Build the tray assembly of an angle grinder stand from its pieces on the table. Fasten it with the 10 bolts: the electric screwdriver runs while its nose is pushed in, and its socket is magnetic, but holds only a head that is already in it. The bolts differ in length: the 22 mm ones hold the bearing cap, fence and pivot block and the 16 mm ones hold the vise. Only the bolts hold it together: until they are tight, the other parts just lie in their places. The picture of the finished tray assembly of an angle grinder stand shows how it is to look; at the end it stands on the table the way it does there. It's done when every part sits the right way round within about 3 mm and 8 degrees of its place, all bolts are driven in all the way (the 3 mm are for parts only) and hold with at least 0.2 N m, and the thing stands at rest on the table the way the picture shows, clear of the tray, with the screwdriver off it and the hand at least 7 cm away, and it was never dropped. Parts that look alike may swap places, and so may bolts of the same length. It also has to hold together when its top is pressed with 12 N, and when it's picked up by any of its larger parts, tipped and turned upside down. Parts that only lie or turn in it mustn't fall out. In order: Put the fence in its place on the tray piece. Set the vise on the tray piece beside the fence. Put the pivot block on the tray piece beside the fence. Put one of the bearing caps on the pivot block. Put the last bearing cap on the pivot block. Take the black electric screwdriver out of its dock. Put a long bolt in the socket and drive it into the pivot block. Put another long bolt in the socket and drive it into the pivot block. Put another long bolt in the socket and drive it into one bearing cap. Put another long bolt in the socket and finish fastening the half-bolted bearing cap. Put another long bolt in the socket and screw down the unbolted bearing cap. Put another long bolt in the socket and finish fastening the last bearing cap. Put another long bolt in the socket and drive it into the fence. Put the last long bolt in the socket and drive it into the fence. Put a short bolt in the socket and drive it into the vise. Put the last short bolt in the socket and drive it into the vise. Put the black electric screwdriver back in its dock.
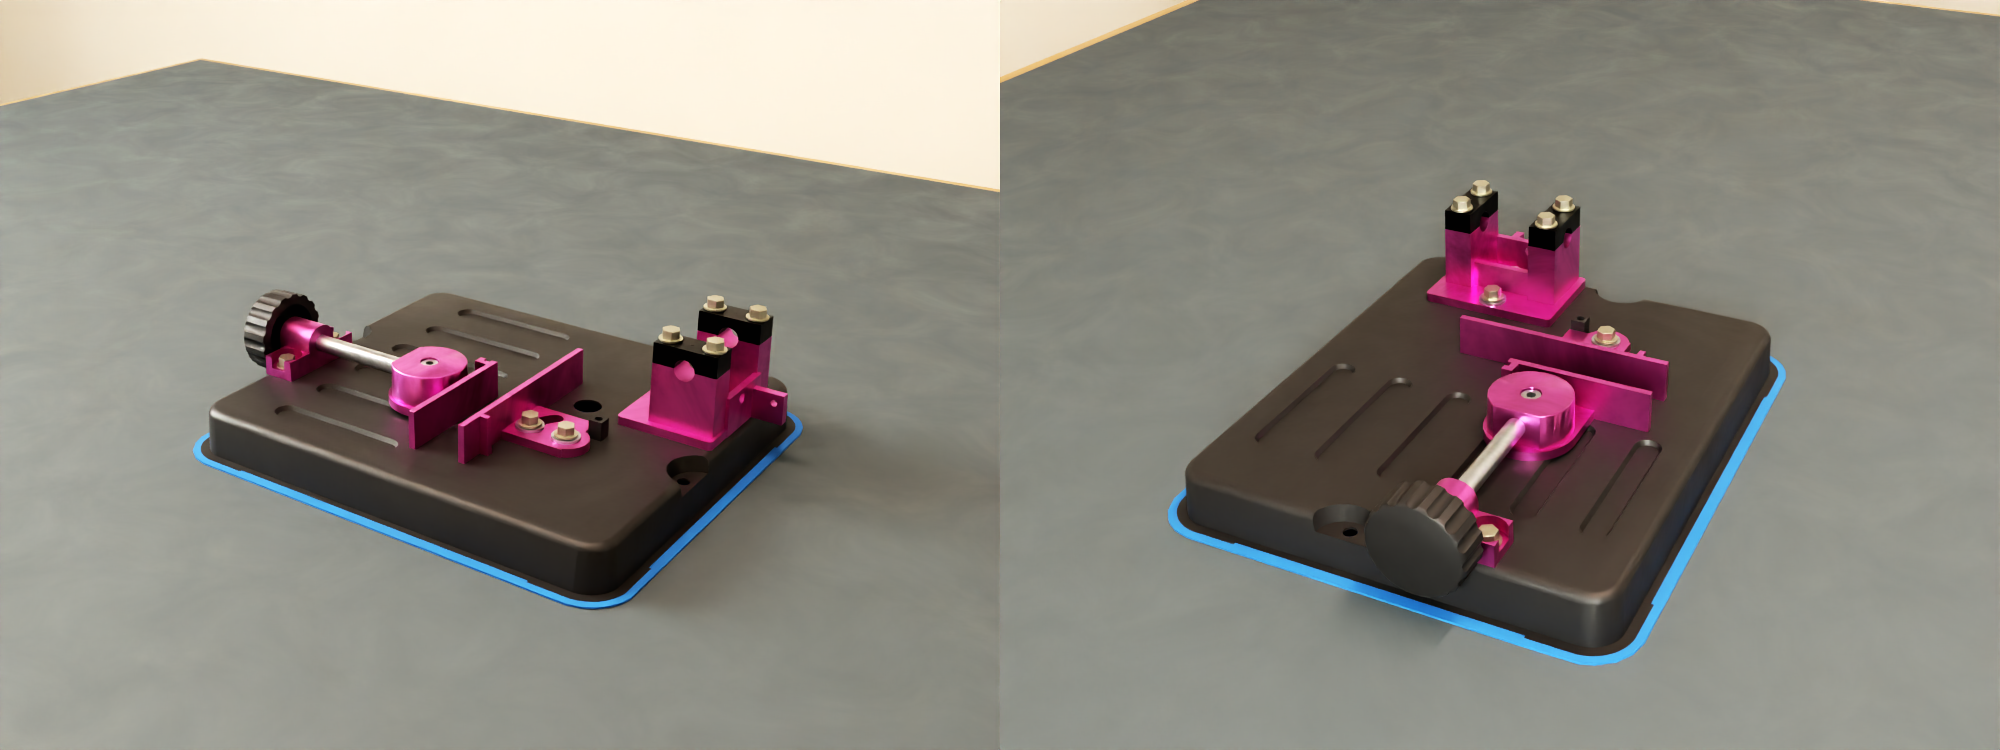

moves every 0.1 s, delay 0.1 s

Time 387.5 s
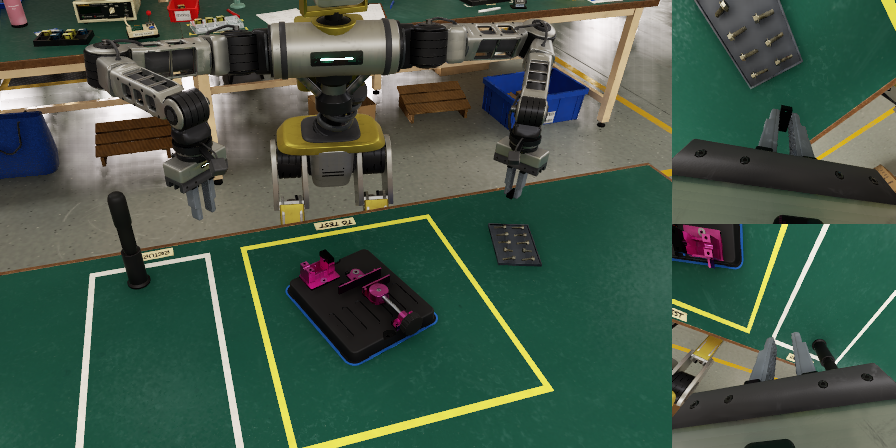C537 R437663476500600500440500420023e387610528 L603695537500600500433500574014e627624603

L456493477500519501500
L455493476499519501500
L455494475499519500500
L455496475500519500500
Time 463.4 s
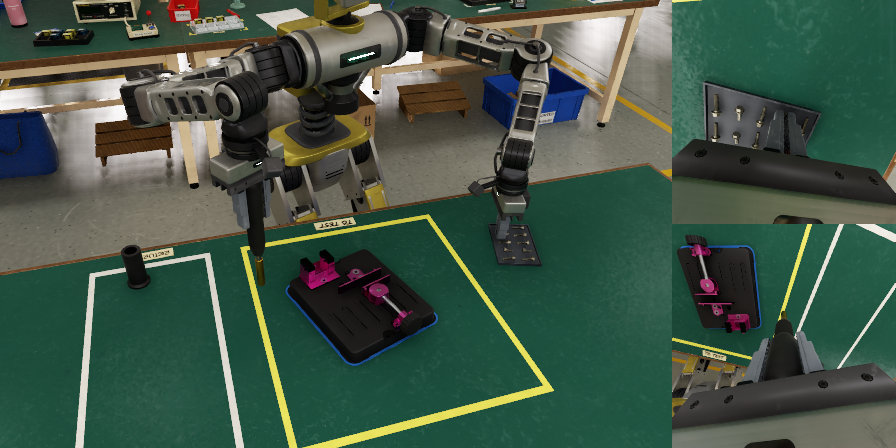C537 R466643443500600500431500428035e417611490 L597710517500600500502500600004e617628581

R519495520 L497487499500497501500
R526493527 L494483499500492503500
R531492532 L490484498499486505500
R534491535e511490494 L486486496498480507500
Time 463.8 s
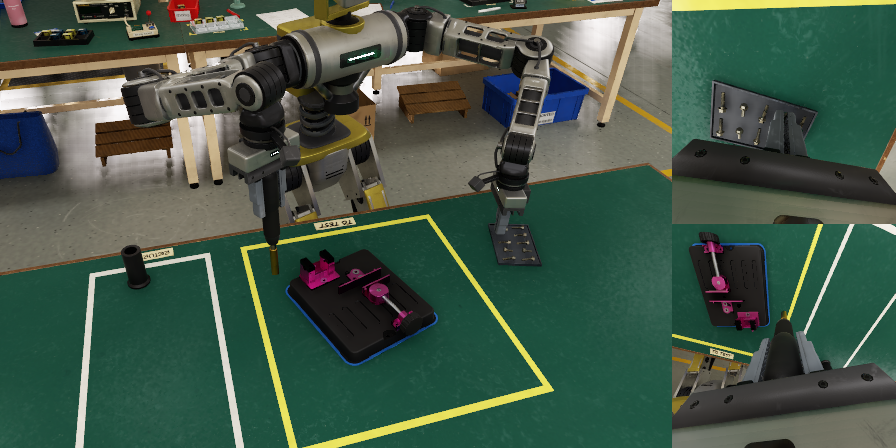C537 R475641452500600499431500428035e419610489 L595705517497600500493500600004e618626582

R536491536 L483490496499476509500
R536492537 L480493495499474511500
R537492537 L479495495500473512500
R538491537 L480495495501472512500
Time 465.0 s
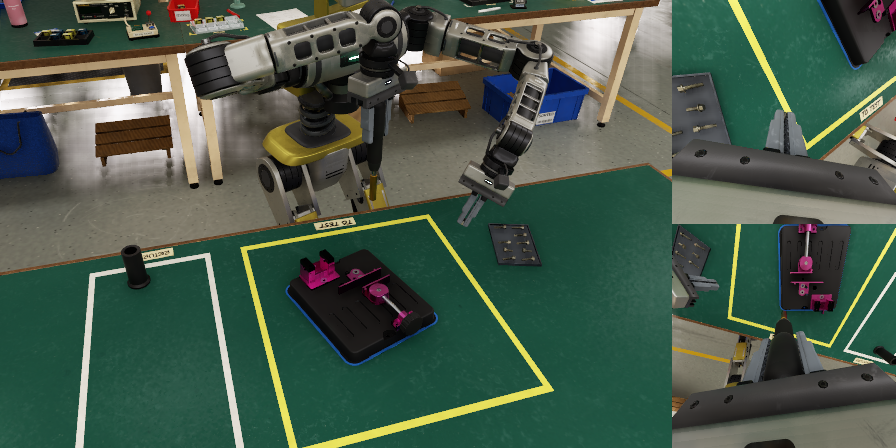C537 R522633498500600499431500428035e455592480 L570696510455588483413462531004e619631586

R511507510 L480493496510476515500
R504509504 L480493495511477516500
R500506501 L480494495512478517500
L480494495513478517500
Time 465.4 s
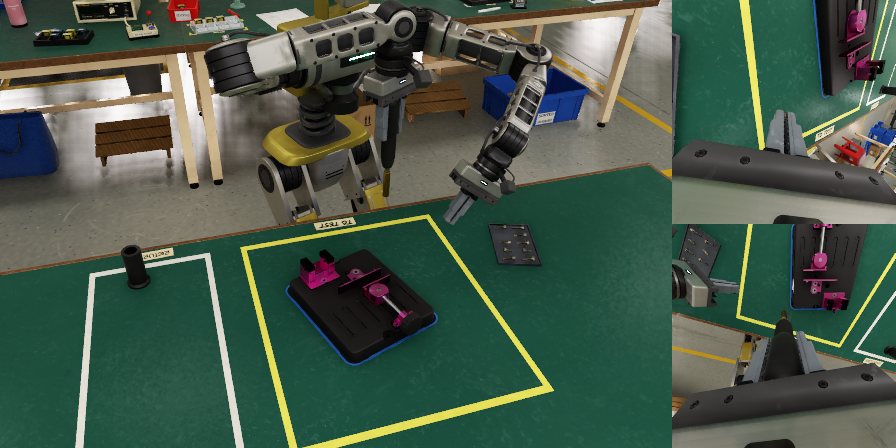C537 R526636502500600500431500428035e458592480 L561693509442579478421440493004e619634586

L480493495513479516500
R500499499 L479493495514480517500
L480493495515480518500
L481494496516481518500
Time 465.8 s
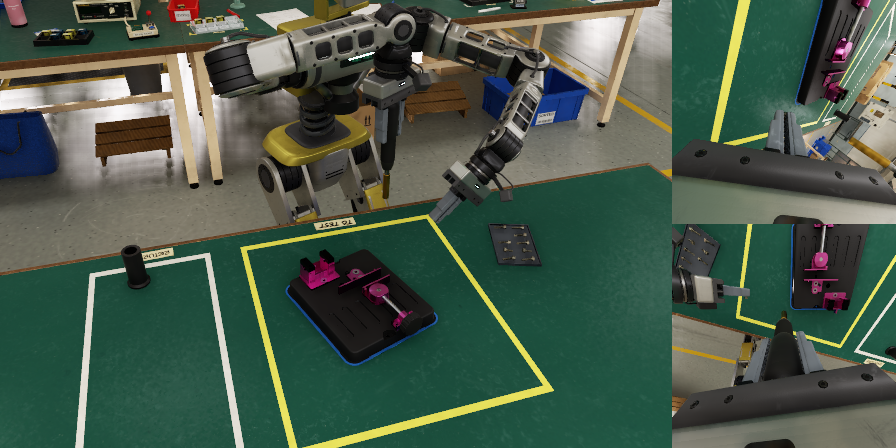C537 R526636501500600500431500428035e458592480 L552690506431568474446428457004e618637585

L481493496516483518500
L481492495517484518500
L481493495518484518500
L480493495518485519500
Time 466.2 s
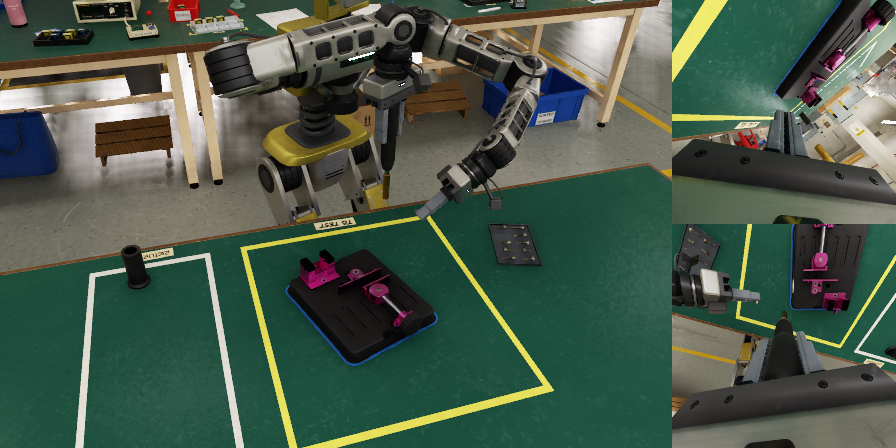C537 R526636501500600500431500428035e458592480 L544687504422555470480433429004e616640584

L480493496519486519500
L481493496519487519500
L481492496519488519500
L481492496520489520500
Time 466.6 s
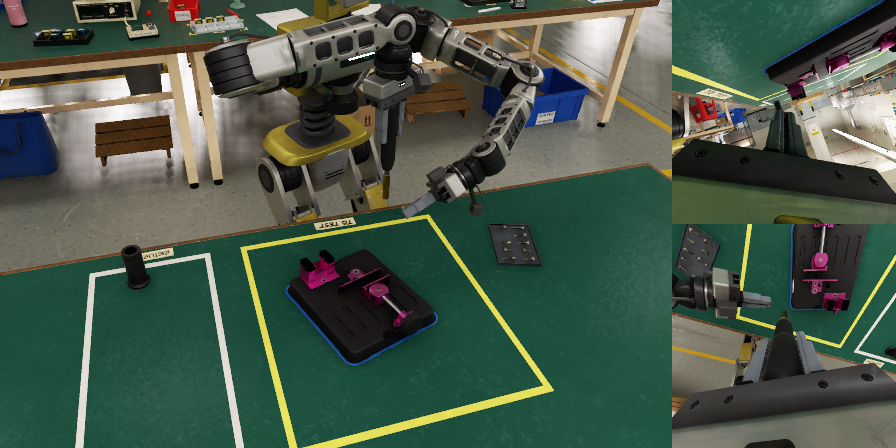C537 R526636501500600500431500428035e458592480 L535684503415541467513456411004e614645583

L482493496520491519500
L484494496518493518500
L487495497515494515500
L491496498512495511500
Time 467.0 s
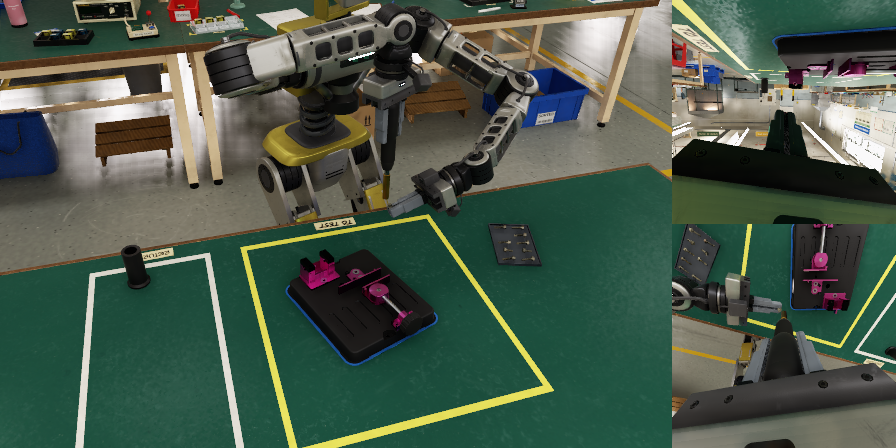C537 R526636501500600500431500428035e458592480 L528681501410526466533489406004e611650581

L495497499507497506500
hold
hold
L500500500
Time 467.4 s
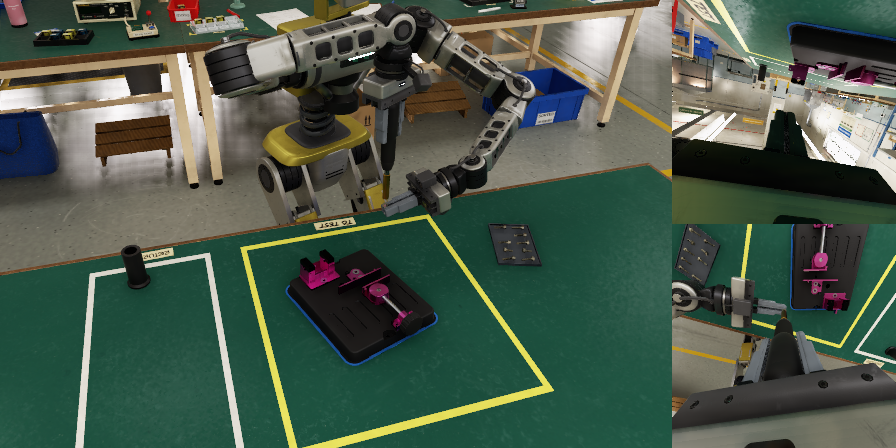C537 R526636501500600500431500428035e458592480 L526680500409522464537500407004e611650581

L500500500500500500500
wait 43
R500500500
R500502500
R499504500
R499506500
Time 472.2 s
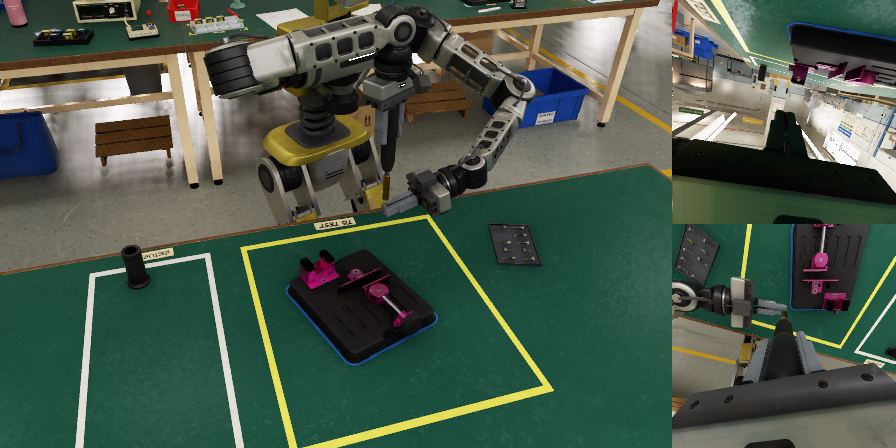C537 R526638501500600500431500428035e458593480 L526680500409522464537500407004e611650581

R499506500
R500504500
R500502499
R500501500
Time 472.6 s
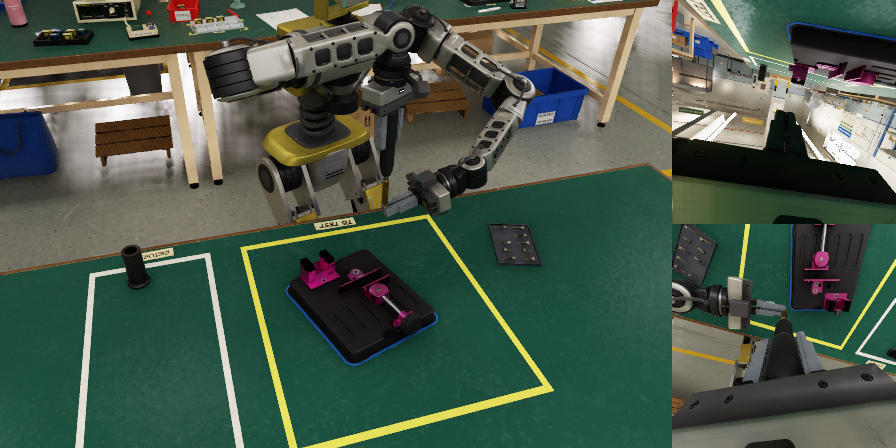C537 R526640501500600500431500428035e458594479 L526680500409523464537500407004e611650581

R500501500500494500500 L500499500
R500501500500479500500e500502499
R500501500501466500500
R499500500501461500500
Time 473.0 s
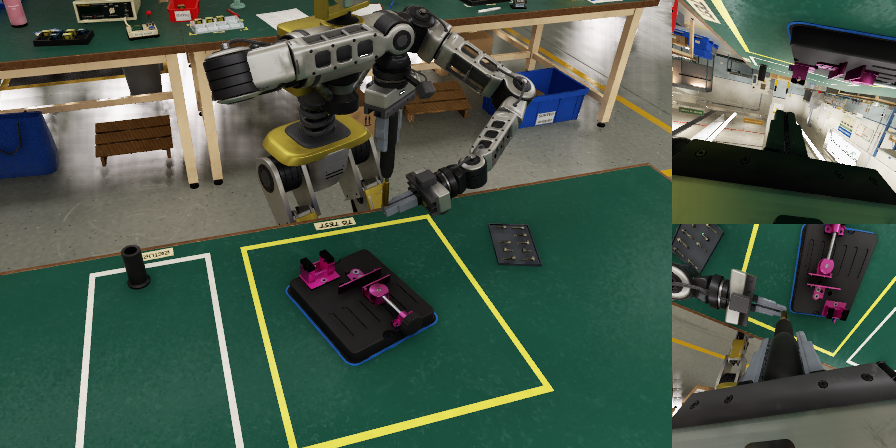C537 R526641501501600500453500411035e458595479 L526680500409522464536500407004e611650581

R499500500500460500500 L500500500
R499500500500460500500
R499500500501461501500e501505498
R499500499501461501500
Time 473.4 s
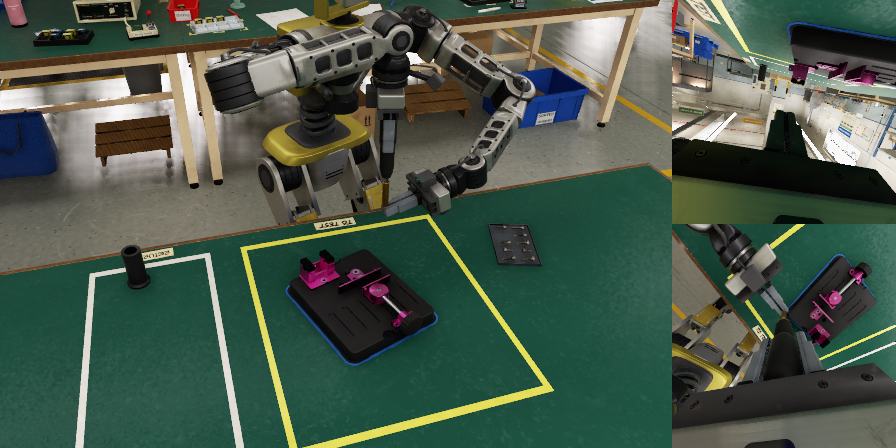C537 R526641501501600500511500401035e458599478 L526680501409523464536500407004e611650581

R499500500500470500500
R500501500500494501500
R500501501500511501500
R500500501500511501500
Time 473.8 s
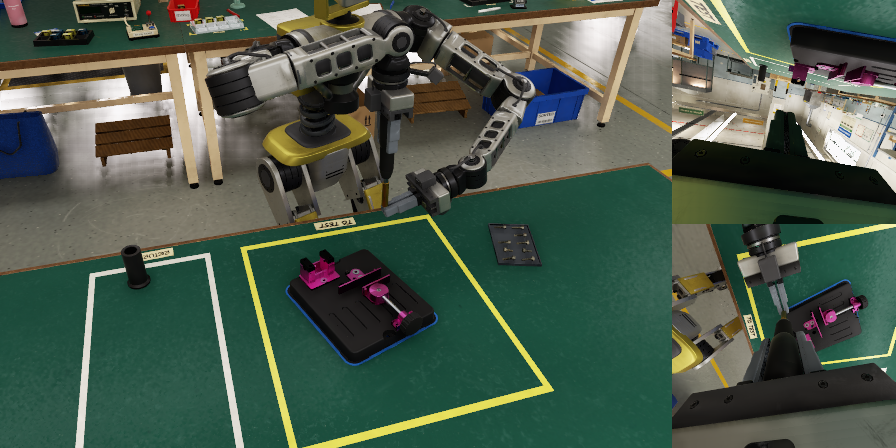C537 R526641501501600500527500404035e459600477 L526680501409523464536500407004e611650581

hold
hold
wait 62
L500500500500500500514
L500500500500500500508
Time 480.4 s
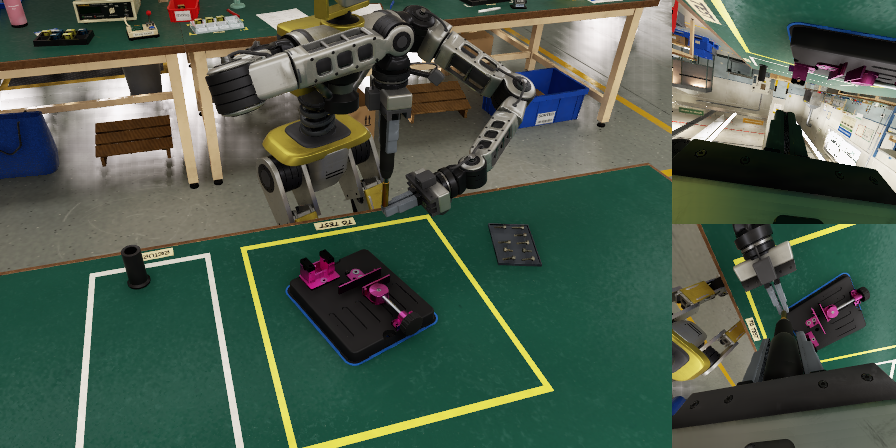C537 R526641501501600500524500403035e459599477 L526680501409523464536500407004e611650581

hold
hold
R500498500 L501500501
R500495500 L505499503
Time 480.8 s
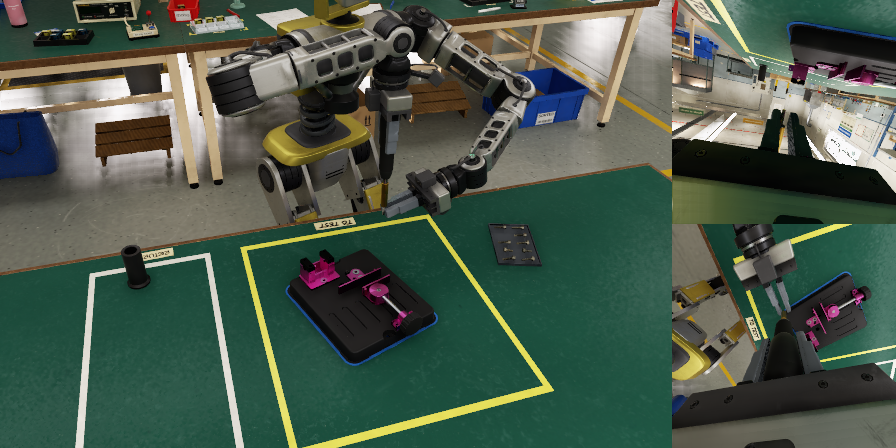C537 R526641501500600500524500403035e459600477 L526680500409523464536500407012e611650581

R499491499 L510499504500500499500
R497486497 L518501505500501495500
R494483494 L525504506501502490500
R487481488 L533508506501503483500
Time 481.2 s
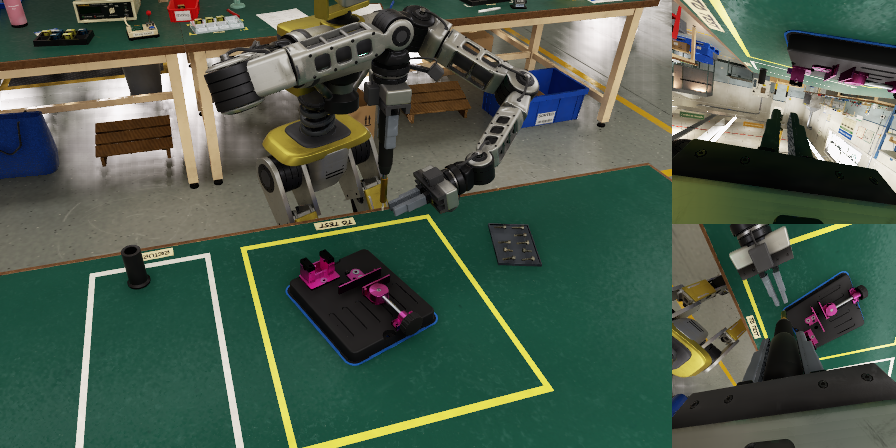C537 R524636499500600500524500403035e457598478 L533680502411530466535498406012e614645584

R480482482 L539512506501503478500
R473488475e469502503 L543514506502504474500
R469497471e463501506 L545515506502506471500
R468507471 L545515506503507471500
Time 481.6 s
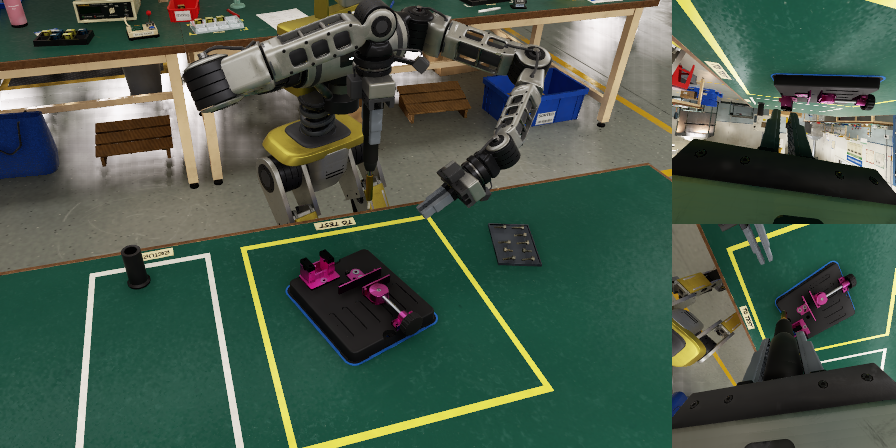C537 R513632490500600501524500403035e445598480 L551686505426561472526487404012e619629583

R469516473e465513506 L545515507504508471500
R471525474 L546515507505508471500
R474531476 L547514506505509472500
R477535480 L547513505506510472500
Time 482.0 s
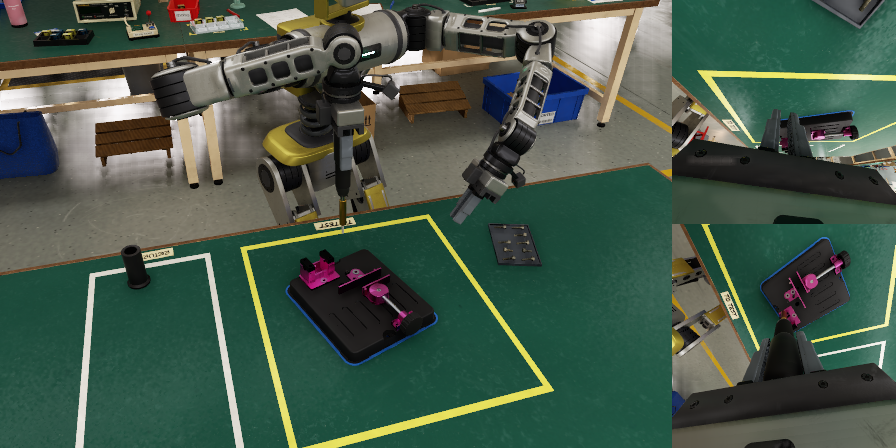C537 R501642478500600500524500403035e431606482 L571692507455588483508485401012e617615580

R481535483 L546512505507510473500e487476482
R486530488 L543510505507509475500
R491525492 L539509505507509478500
R496517496 L530506505506507483500e493497490
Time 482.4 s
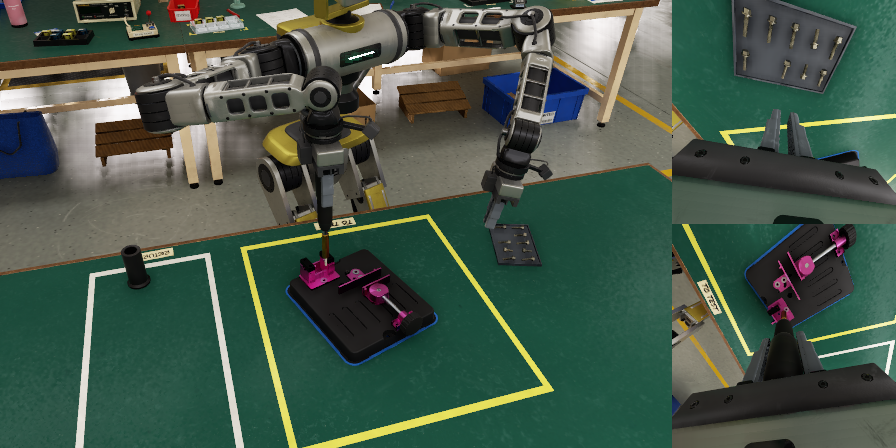C537 R494656473500600500524500403035e424612485 L590697509489599496490495401012e612607573

R498510498 L521503503504505488500e497502496
R500504500e499499500 L510502502502502493500
Le500501499
hold
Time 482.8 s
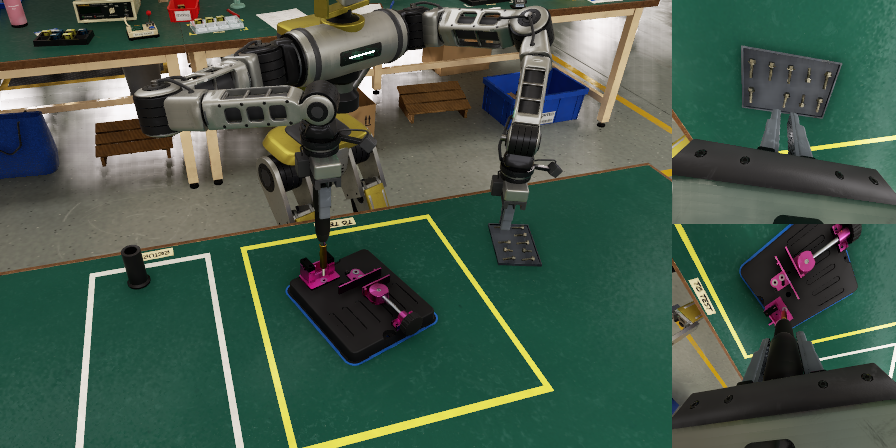C537 R494659472500600500524500403035e423613485 L596697510501600500486500401012e611607571

L500501501
hold
hold
hold
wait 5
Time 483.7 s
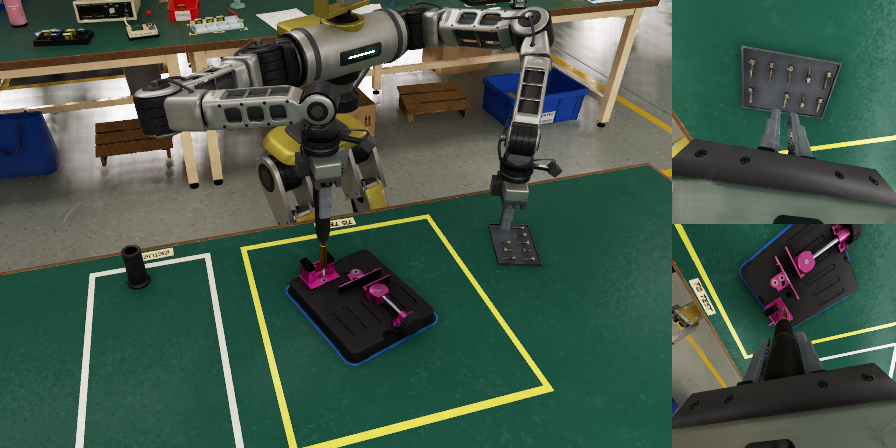C537 R494659472500600500524500403035e423613485 L596698510501600500486500401012e611608571

hold
hold
hold
hold
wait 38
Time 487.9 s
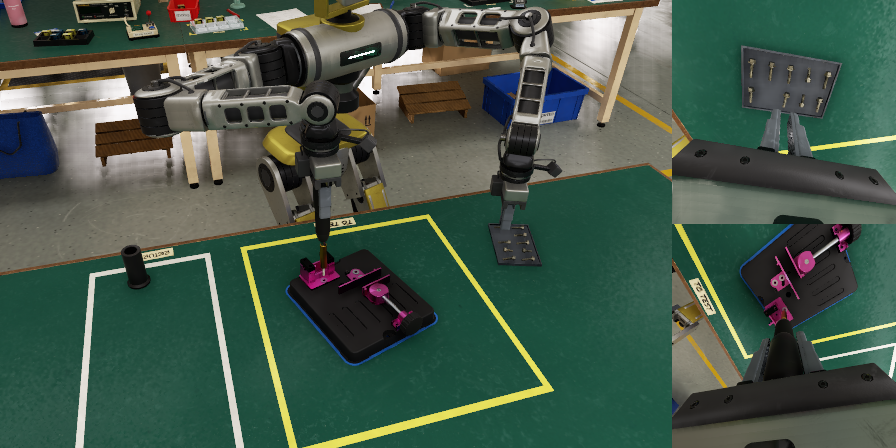C537 R494659472500600500524500403035e423613485 L596698510501600500486500401012e611608571

hold
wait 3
R500500499
R500501499
R500502499
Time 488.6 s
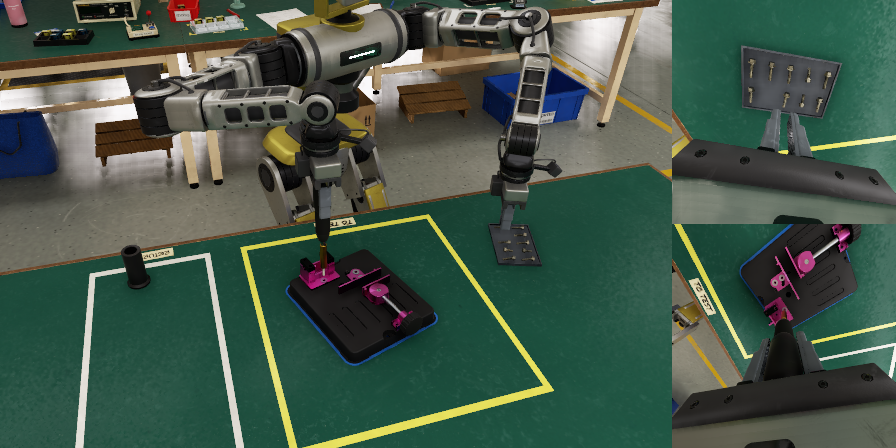C537 R494659472500600500524500403035e423613485 L596698510501600500486500401012e611608571

R499503500
R499504500
R500505500
R500504500
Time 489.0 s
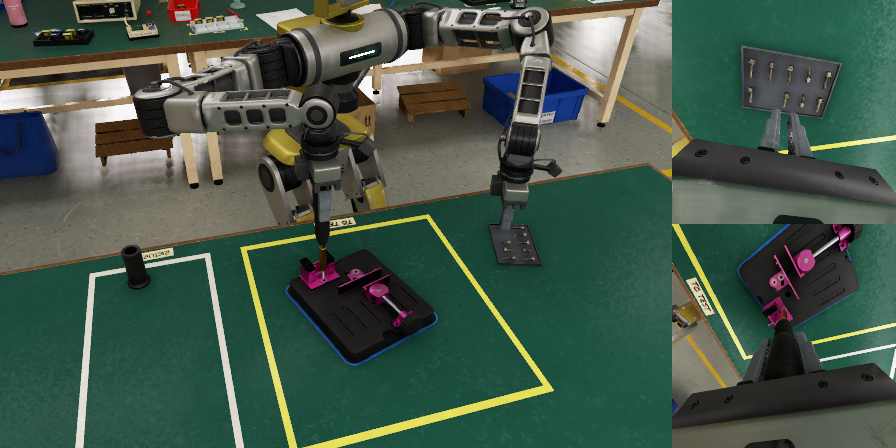C537 R493661472500600500524500403035e423614485 L596698510501600500486500401012e611608571

R500503500
R500502500
hold
hold
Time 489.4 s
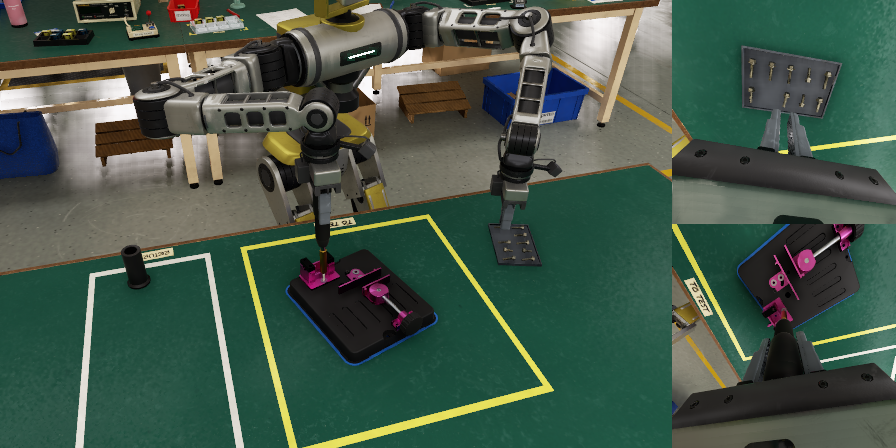C537 R494663472500600500524500403035e423614485 L596698510501600500486500401012e611608571

hold
hold
R500499500
hold
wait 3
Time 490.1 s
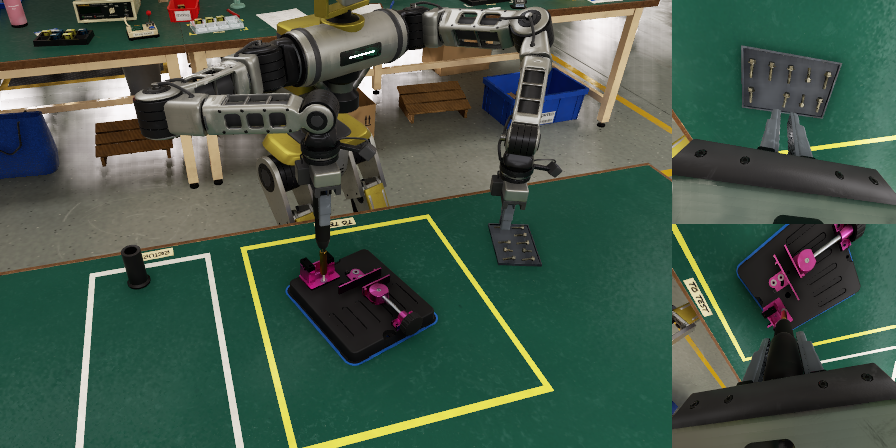C537 R494663472500600500524500403035e423614485 L596698510501600500486500401012e611608571

hold
R500500501
R500501501
R500502500
R500502500
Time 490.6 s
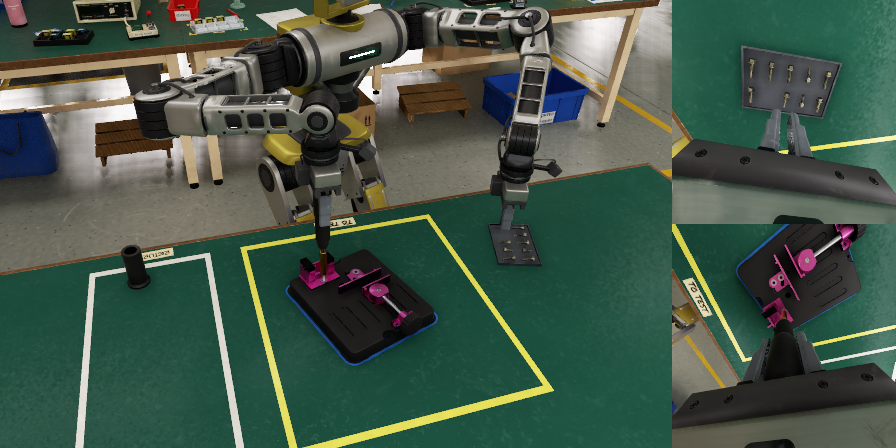C537 R494664472500600500524500403035e423615485 L596698510501600500486500401012e611608571

hold
hold
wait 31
R500500500 L500502500
R501503500 L501507500
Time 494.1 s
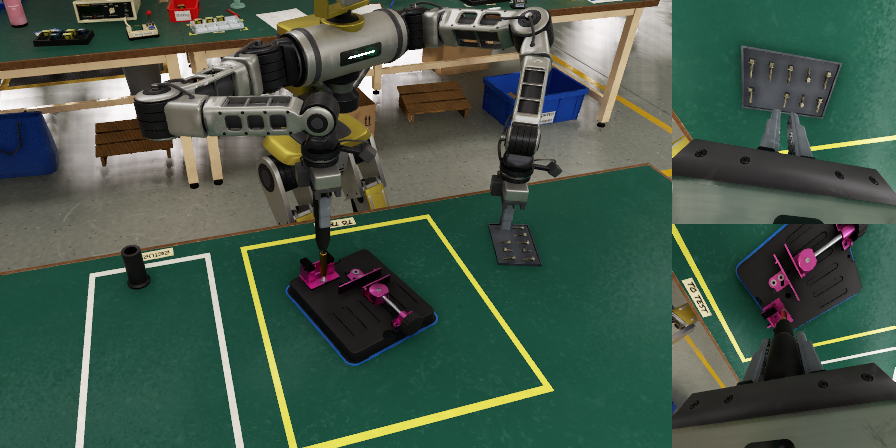C537 R494664472500600500524500403035e423615485 L596698510501600500486500401012e611608571

R501504500 L501513499
R500505500 L502517499
R500505500 L502518499
R500505500 L501518499
